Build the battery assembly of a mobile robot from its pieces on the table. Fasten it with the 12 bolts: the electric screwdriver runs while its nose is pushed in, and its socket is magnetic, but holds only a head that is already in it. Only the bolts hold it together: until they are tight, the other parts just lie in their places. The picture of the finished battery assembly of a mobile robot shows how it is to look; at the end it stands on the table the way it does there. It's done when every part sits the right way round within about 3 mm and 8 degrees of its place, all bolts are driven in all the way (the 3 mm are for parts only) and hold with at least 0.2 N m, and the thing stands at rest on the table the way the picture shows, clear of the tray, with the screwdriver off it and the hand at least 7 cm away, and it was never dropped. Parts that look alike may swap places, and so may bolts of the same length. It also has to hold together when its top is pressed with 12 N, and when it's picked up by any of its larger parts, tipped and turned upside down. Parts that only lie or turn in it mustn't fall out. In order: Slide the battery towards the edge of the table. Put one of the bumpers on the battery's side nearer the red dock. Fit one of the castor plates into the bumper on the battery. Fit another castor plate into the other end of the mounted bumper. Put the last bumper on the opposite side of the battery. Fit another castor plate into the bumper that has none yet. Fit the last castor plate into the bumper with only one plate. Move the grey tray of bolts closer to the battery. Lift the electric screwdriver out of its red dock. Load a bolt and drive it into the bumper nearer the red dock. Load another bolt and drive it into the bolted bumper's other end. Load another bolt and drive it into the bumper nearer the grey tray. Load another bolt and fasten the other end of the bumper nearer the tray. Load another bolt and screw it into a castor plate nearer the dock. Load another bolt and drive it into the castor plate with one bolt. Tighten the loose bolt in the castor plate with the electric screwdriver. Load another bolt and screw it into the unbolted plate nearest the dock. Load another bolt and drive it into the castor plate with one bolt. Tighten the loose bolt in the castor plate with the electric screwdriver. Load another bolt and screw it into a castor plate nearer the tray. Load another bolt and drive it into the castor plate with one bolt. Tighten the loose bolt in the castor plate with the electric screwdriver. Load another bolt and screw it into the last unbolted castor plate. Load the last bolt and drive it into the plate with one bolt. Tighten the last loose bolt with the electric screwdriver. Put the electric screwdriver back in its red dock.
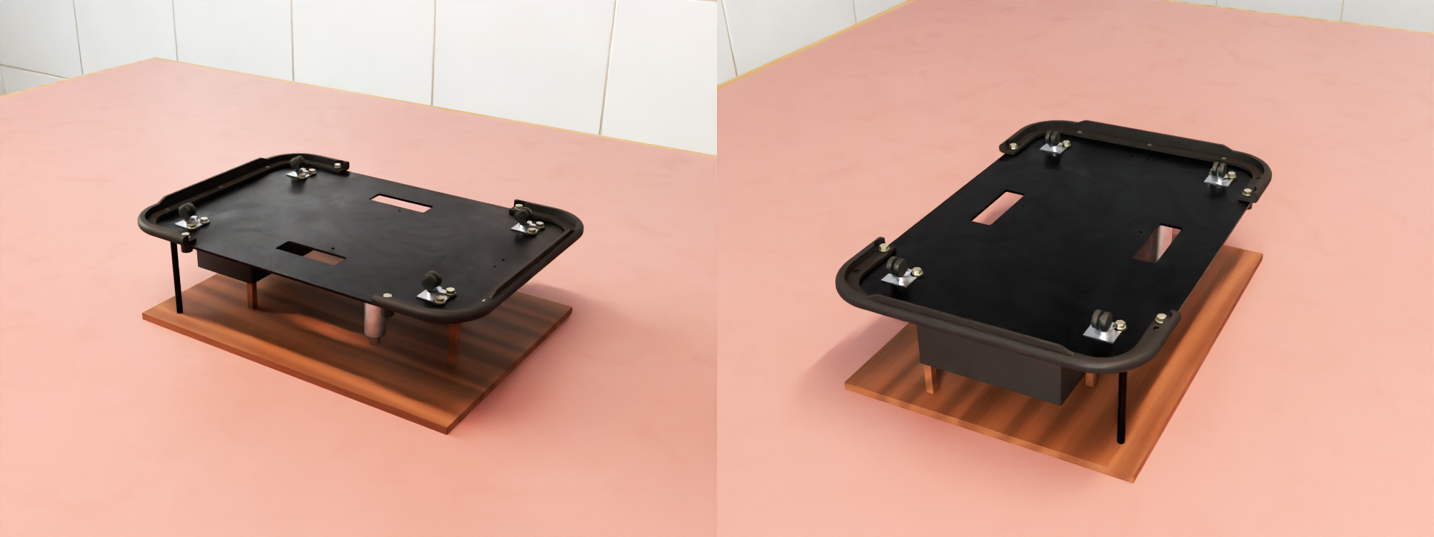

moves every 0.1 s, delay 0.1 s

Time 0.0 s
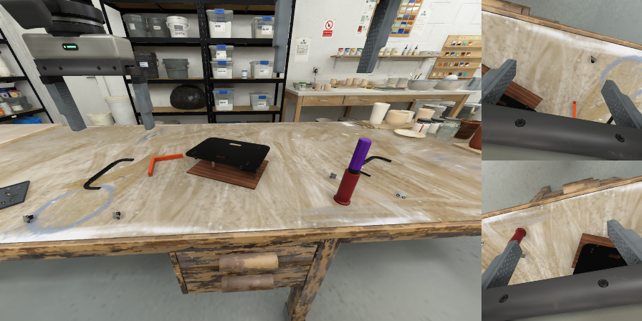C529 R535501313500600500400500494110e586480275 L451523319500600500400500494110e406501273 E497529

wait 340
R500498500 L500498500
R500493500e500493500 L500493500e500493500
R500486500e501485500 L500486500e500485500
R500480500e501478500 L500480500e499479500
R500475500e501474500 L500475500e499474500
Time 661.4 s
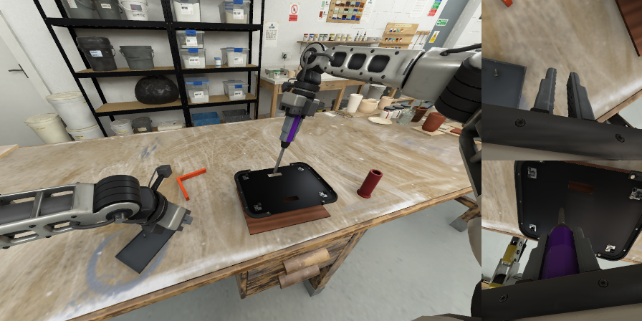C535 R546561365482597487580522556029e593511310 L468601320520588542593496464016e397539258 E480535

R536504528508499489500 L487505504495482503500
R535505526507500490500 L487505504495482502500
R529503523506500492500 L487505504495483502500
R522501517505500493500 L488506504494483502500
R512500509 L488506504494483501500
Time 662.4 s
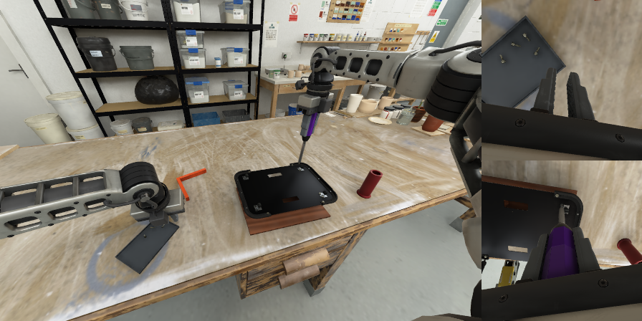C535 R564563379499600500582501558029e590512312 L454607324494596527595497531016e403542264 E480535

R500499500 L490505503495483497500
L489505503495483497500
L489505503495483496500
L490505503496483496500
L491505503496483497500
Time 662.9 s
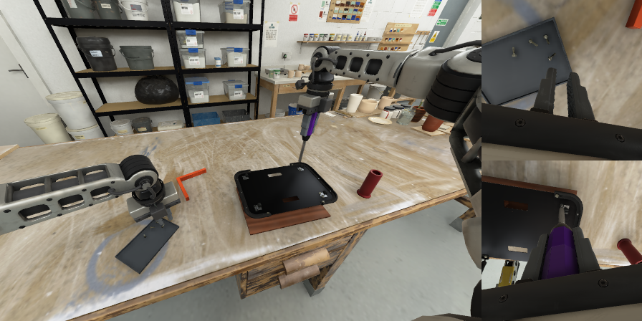C535 R564563379499600500582501558029e590512312 L449610326494599516580495560016e404543265 E480535

L491505503495482497500
L490504504495482497500
L490505504495483496500
L490505503495483496500
L491505503496484497500
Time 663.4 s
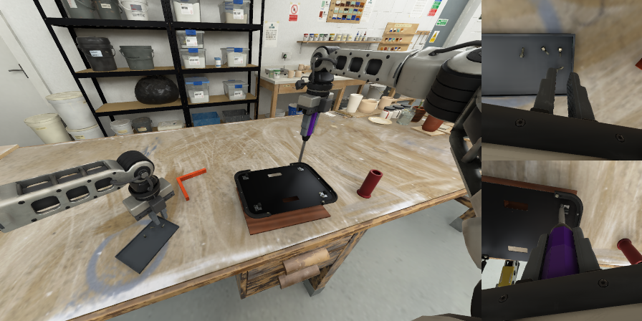C535 R564563379499600500582501558029e590512312 L443613328498600504555498583016e406546266 E480535

L493504503497486498500
L494503502497489498500
L497501501498494499500
L499500500
hold
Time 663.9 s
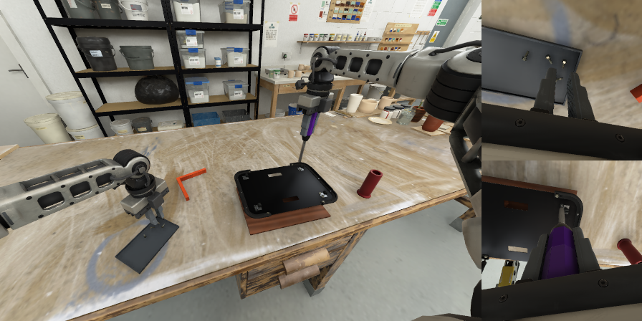C535 R564563379499600500582501558029e590512312 L441614329500600500541500591016e407547267 E480535

hold
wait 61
L500500500500500500493
R500502500 L500505500500499500500
R501507500 L500513501500497500500
R501509500 L500515501
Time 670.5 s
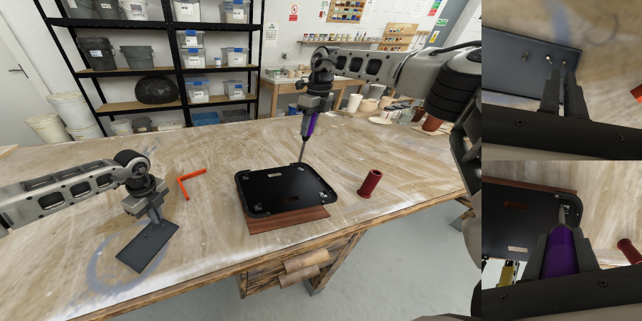C535 R564564379499600500582501558029e590512312 L441615329500600500540500592007e408548267 E480535

R501509501 L500512500
R500506500 L500507499
R500503500 L500504500500500500493
R500502500
R499502500
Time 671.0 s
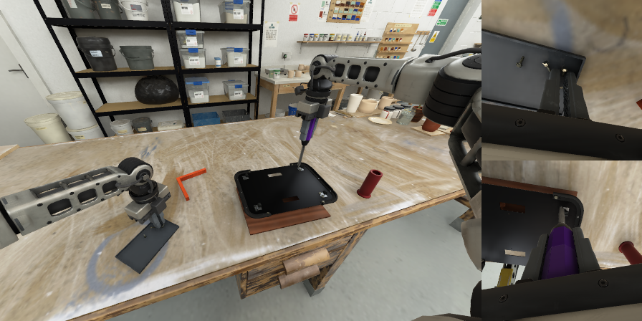C535 R564568379499600500582501558029e591514312 L441620329500600500538500592002e408550267 E480535

R499502500
R500502500
hold
hold
hold
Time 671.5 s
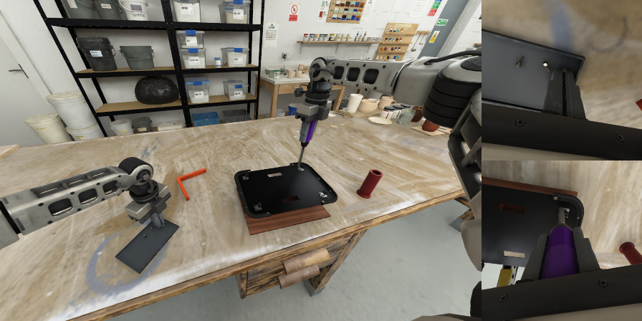C535 R564569379499600500582501558029e591514312 L441620329500600500538500592002e408550267 E480535

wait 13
L500499499
L500488499500501500500
L502477500501503500500
L506480499503509502500
L509489498504515503500
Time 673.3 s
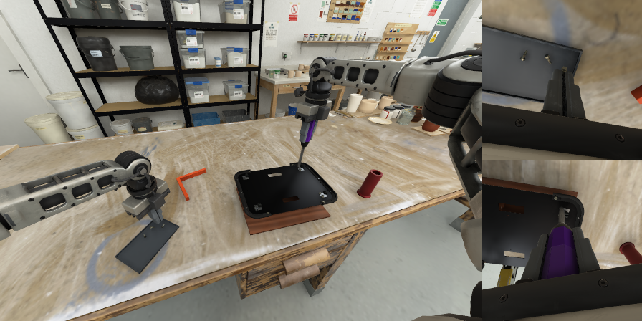C535 R564569379499600500582501558029e591514312 L442613329499600502544499590002e407547266 E480535

R499500500 L510495497504517503500
L511495498505518503500
R499500499 L512496498505518504500
L511496498505517504500
L512496497504517503500
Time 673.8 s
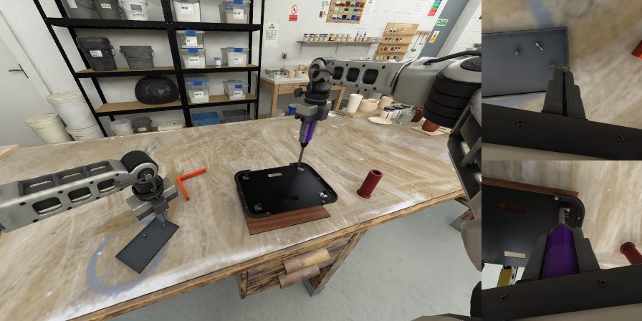C535 R564570379499600500582501558029e591514312 L448610328494599512572496570002e406545266 E480535

R501499500 L512496497504517503500
L511496498505518503500
R500500500 L511496498505518504500
R499500499 L511495498505517504500e500493501
R500500499 L513495498505517503500
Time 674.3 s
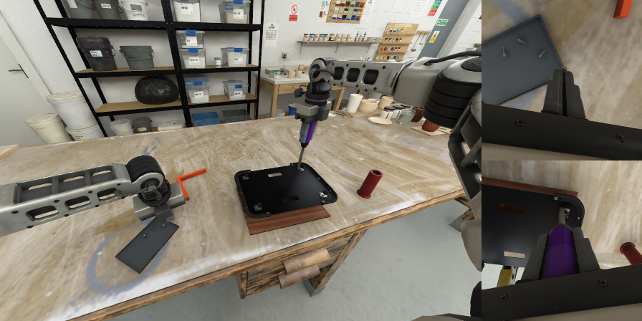C535 R564570379499600500582501558029e591514312 L454608327493597523591496542002e406542266 E480535

L513496497505518503500
R500500501 L512496497505518503500
L512496498505517502500
R500501500 L513496498505517501500
R500503500 L513496498505518500500
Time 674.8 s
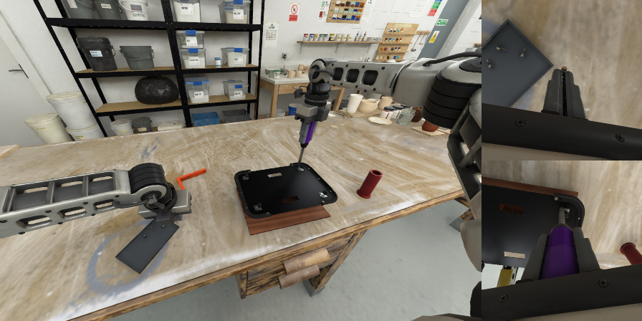C535 R564570379499600500582501558029e591514312 L462606325498594534600498509002e405541266 E480535

R500504500 L514495498505518499500
R500505500 L514496497505518498500
R500505500 L514496497505518497500
R500505500 L514496497506517497500e494498495
R501505500500500500500e500499499 L514496497506517497500
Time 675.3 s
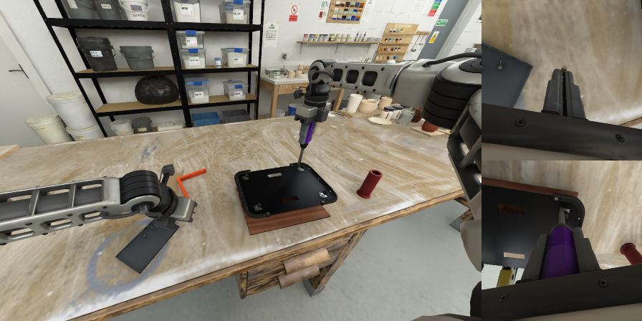C535 R564570379499600500582500558029e591514312 L469603324514590542597496475002e402540263 E480535

L514495497505517498500
L514495497505517498500
R500505500 L515497496505518497500
L514495496505518497500
L514495497505518497500
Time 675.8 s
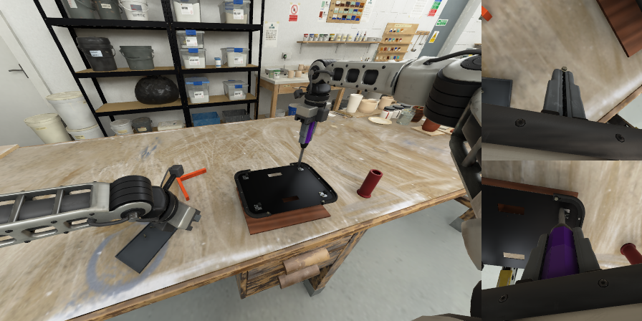C535 R564570379499600500582500558029e591514312 L477600322533584543583496444002e399540260 E480535

L514495497505518497500
L514496496506517498500
L513496496506516498500
L511497496504514498500
L508497497503510498500
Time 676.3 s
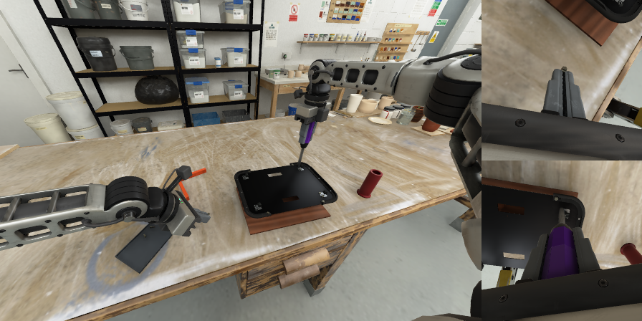C535 R564570379499600500582500558029e591514312 L484598320549579538562500421002e399540260 E480535

L504498499501506499500
L501500500500502500500
hold
hold
hold
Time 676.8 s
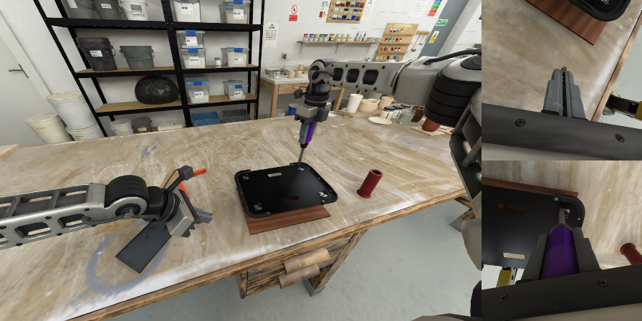C535 R564570379499600500582500558029e591514312 L485598319551578536558500418002e398540260 E480535

hold
hold
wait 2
R500505500
hold
hold
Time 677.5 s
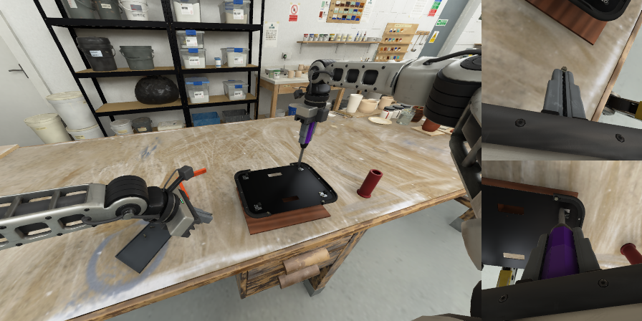C535 R564571379499600500582500558029e591514312 L485598319551578536558500418002e398540260 E480535

hold
hold
hold
hold
hold
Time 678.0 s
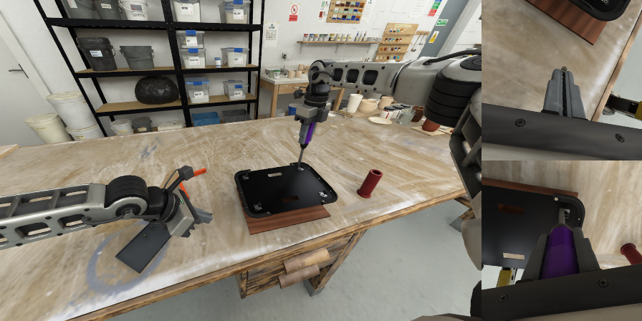C535 R564571379499600500582500558029e591514312 L485598319551578536558500418002e398540260 E480535

hold
hold
hold
hold
hold
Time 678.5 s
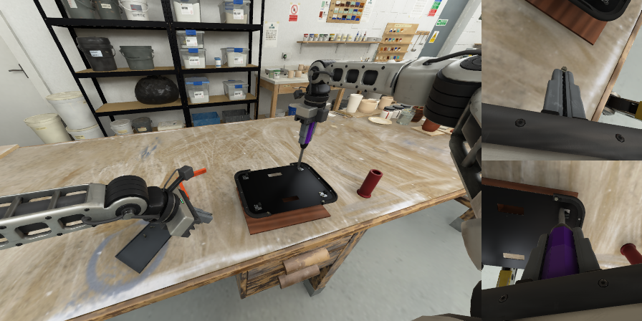C535 R564571379499600500582500558029e591514312 L485598319551578536558500418002e398540260 E480535

hold
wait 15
R501504500
R501505500
hold
R500505500
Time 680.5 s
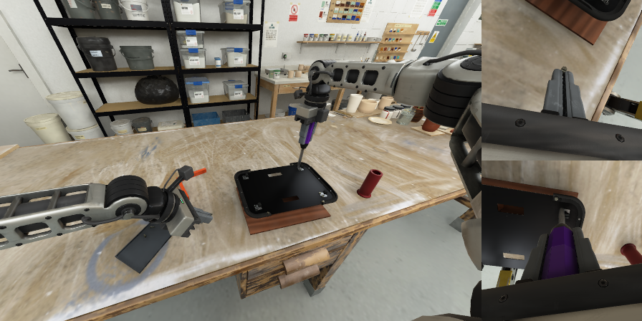C535 R564571379499600500582501558029e591514312 L485598319551578536558500418002e399540260 E480535

hold
hold
hold
hold
hold
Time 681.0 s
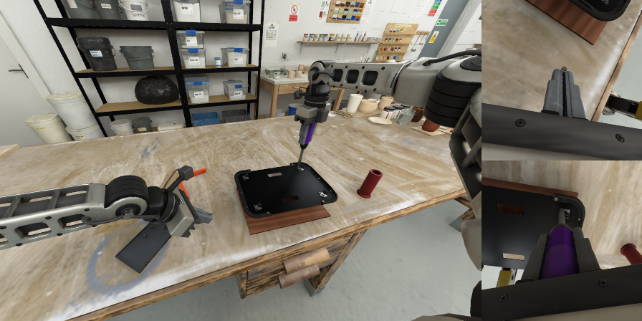C535 R564571379499600500582500558029e591514312 L485598319551578536558500418002e398540260 E480535

hold
hold
hold
hold
hold
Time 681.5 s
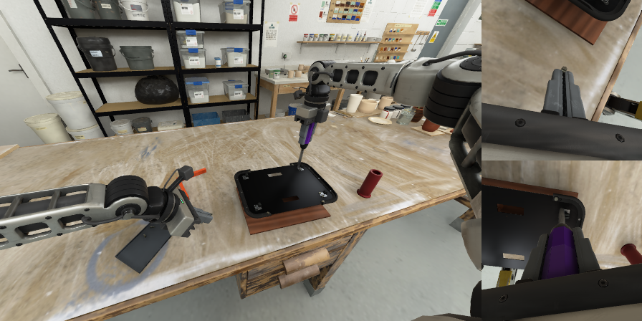C535 R564571379499600500582500558029e591514312 L485598319551578536558500418002e398540260 E480535

hold
hold
hold
hold
hold
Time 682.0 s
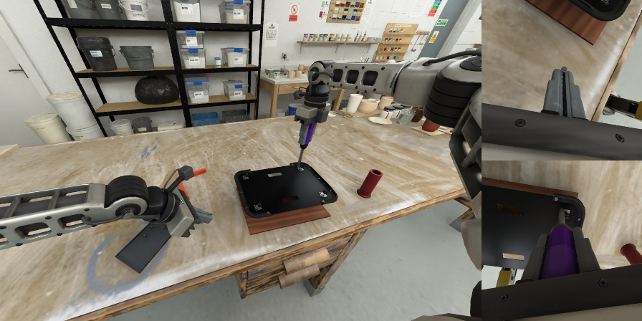C535 R564571379499600500582500558029e591514312 L485598319551578536558500418002e399540260 E480535

hold
hold
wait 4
R501501500
R501497500
R500494500
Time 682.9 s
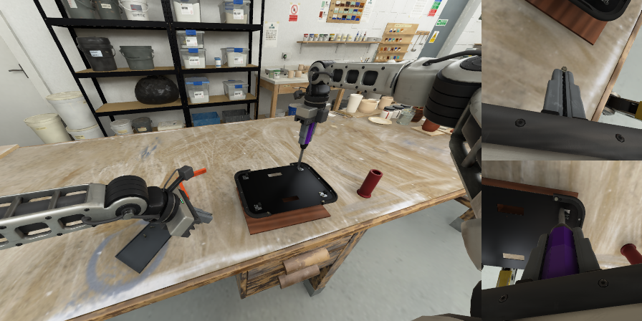C535 R564571379499600500582501558029e591514312 L485598319551578536558500418002e398540259 E480535

R500490500
R499489497
R498494493
R501499492
R504500492
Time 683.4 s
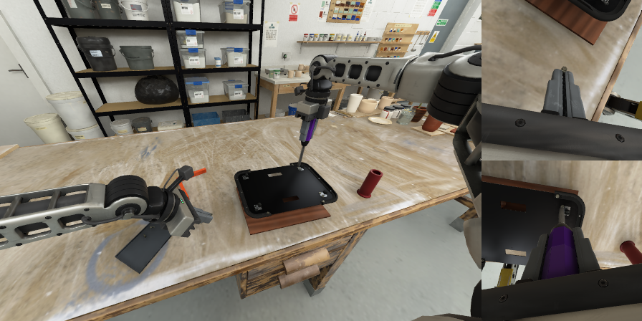C535 R564568377499600500582500558029e593512310 L485598319551578536558500418002e398540259 E480535

R504501495
R501503498
R500505500 L500500500
R500506500
R500504500
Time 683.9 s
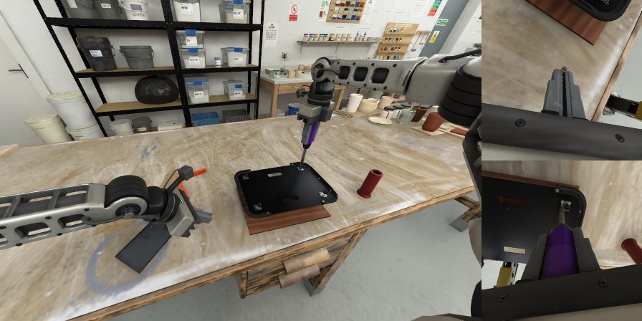C535 R565570375499600500582501558029e595513310 L485598319551578536558500418002e398540259 E480535

R500503501
R500503500
R500504500
hold
R501504500
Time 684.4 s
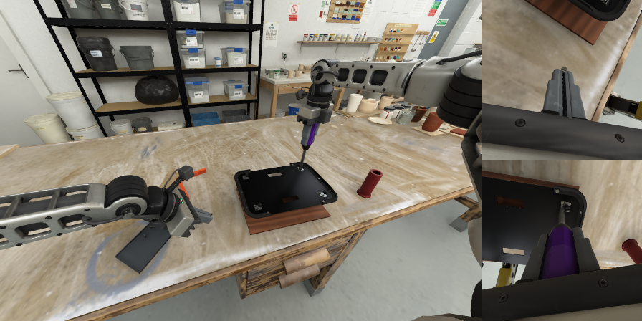C535 R565570375499600500582500558029e595513310 L485598319551578536558500418002e398540260 E480535

hold
R500505500
R500506500
R500506500
R500506500
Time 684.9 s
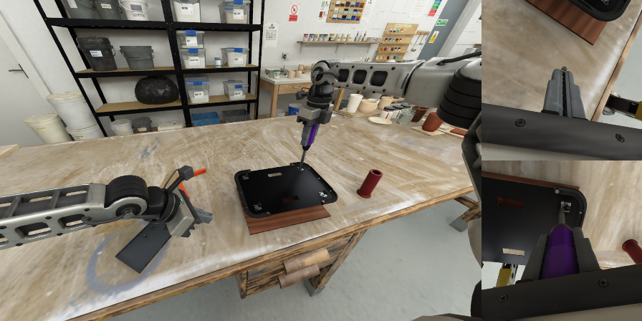C535 R565571376499600500582500558029e595514310 L485598319551578536558500418002e399540260 E480535

hold
R500506500
hold
hold
hold
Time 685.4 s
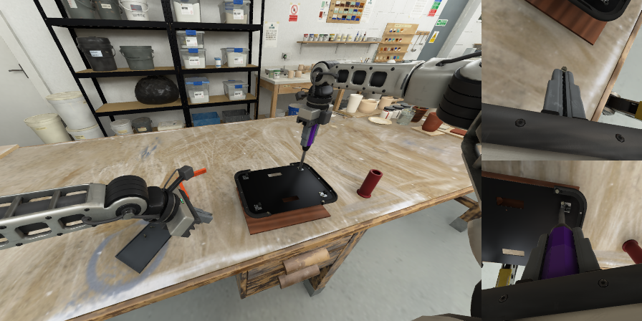C535 R565571376500600500582500558029e595514310 L485598319551578536558500418002e399540260 E480535

hold
hold
hold
hold
hold
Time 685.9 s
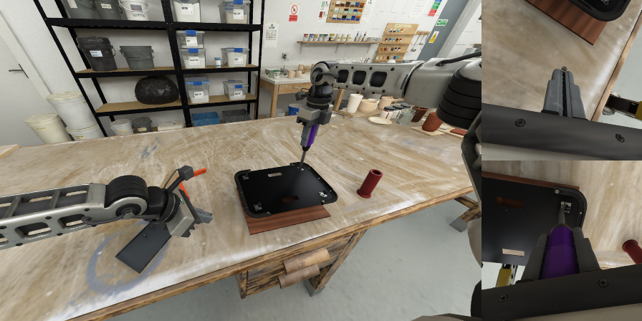C535 R565571376500600500582500558029e595514310 L485598319551578536558500418002e399540260 E480535

hold
hold
hold
hold
hold
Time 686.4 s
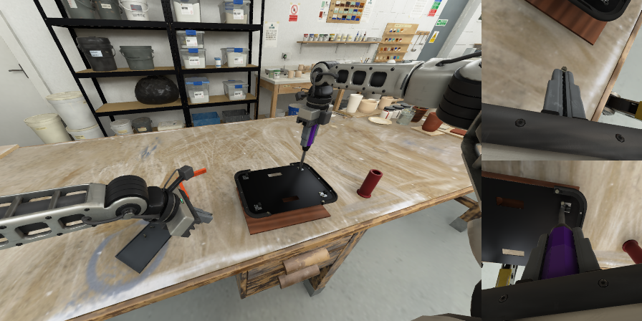C535 R565571376500600500582500558029e595514310 L485598319551578536558500418002e399540260 E480535

hold
hold
hold
hold
hold
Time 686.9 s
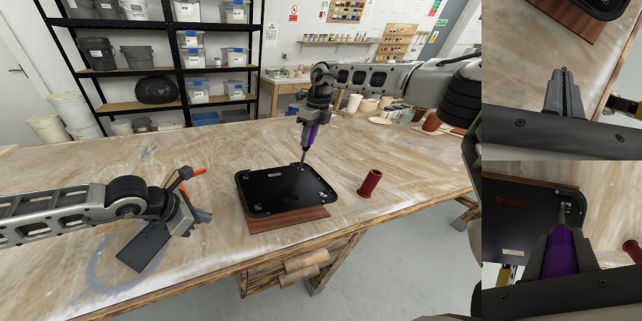C535 R565571375500600500582500558029e595514310 L485598319551578536558500418002e399540260 E480535

hold
hold
R501505500
hold
hold
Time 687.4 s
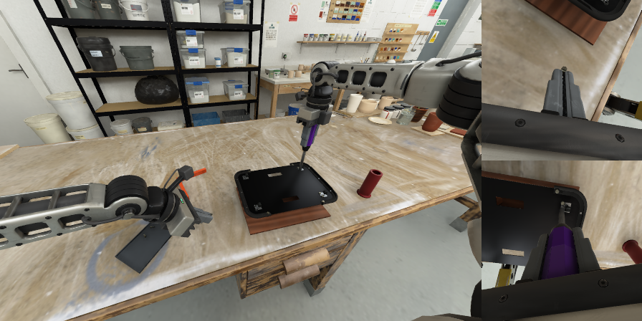C535 R565571375499600500582500558029e595514310 L485598319551578536558500418002e399540260 E480535

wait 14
R500504500
R500499500
R500492500
R500483500
R498473498
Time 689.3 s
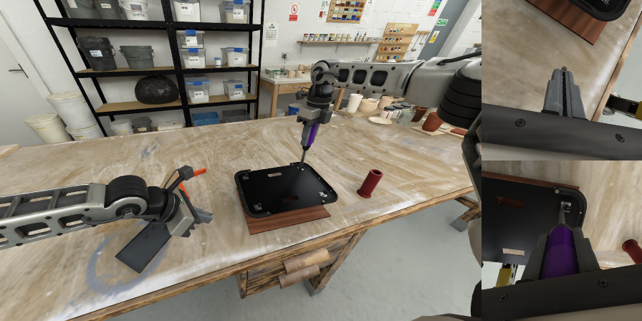C535 R565568375499600500582501558029e595513309 L485598319551578536558500418002e398540259 E480535

R487477490498500503500
R475487481494500508500
R466496475492500511500
R462501471492500511500e504500498
R460503470492500512500
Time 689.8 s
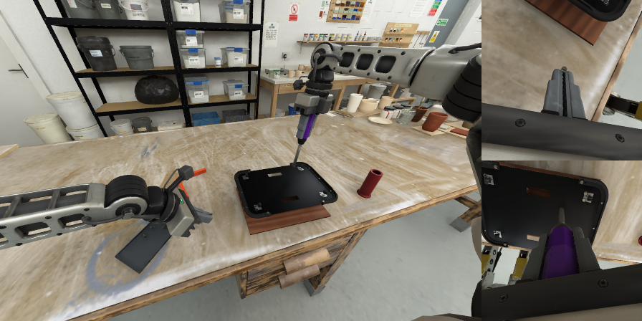C535 R553562367487599491581515557029e596511308 L485598319551578536558500418002e398540259 E480535

R460503470492500512500
R461503470491500512500
R461502471491500513500
R461502471491500513500
R461502470491500512500e500504501
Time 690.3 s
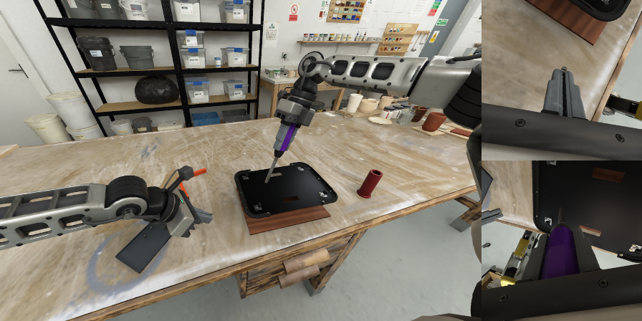C535 R532564350466591476574542553029e597515309 L485598319551578536558500418002e398541259 E480535

R460502470492500512500
R461503471492500512500
R465506474493500511500
R469508477494500509500
R476511483
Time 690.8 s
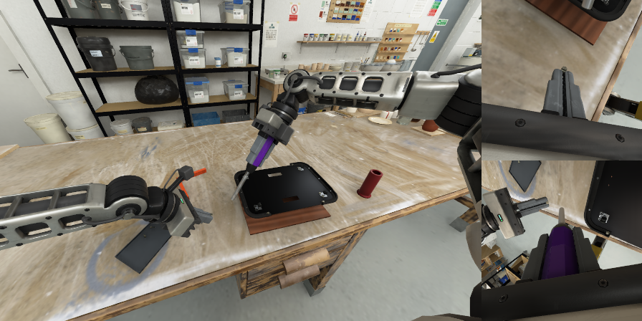C535 R512566335449578464563563545029e596519310 L485598319551578536558500418002e398540259 E480535

R484514489499500502500
R492510494
hold
R500500500
hold
